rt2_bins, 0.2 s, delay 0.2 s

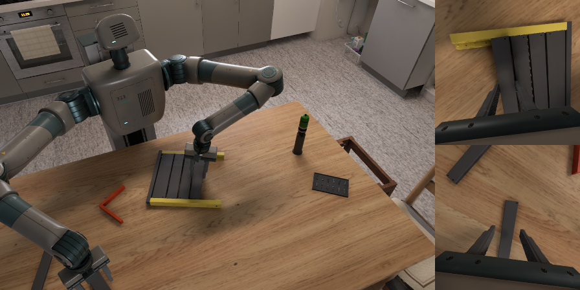R 670 -415 74, -1 0 -100, -15 99 0, 69. L 426 106 35, -8 -11 -99, -60 -79 14, 43. Base. Camera 1228 -305 1114, -59 38 -71, 56 83 -2

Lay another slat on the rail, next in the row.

0 128 128 128 128 128 128 117 128 128 128 128 128 128 139 128 128 128
